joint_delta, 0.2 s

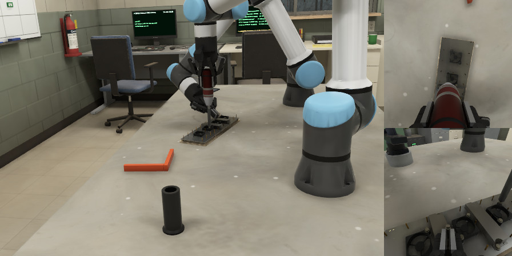R joints 8 30 108 88 50 29, 416 -80 50, -67 56 -49, 65 76 0, 2. L joints 31 3 108 111 90 -69, 413 53 208, -1 -1 -100, 98 -17 0, 36. Camera 209 1367 463, 19 -93 -31, -98 -18 -5

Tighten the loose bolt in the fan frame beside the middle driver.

R500501501505503502499 L500500502502500500491
